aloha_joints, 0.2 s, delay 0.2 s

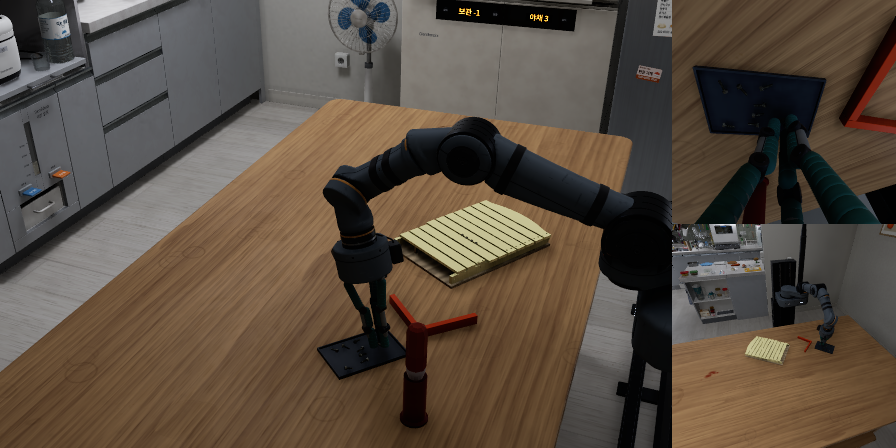R joints -43 43 64 63 -17 80 147, 588 136 31, -23 9 -97, 12 -98 -12, 10. Torso joints 712. Base. Camera 192 1249 945, 34 -80 -49, -92 -39 -2
[-0.750, 0.748, 1.109, 1.091, -0.295, 1.394, 2.561, 0.08, 0.712, 0.000, 0.000, 0.000]

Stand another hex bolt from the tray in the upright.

[-0.815, 0.930, 0.972, 1.203, -0.335, 1.391, 2.491, 0.07, 0.712, 0.000, 0.000, 0.000]
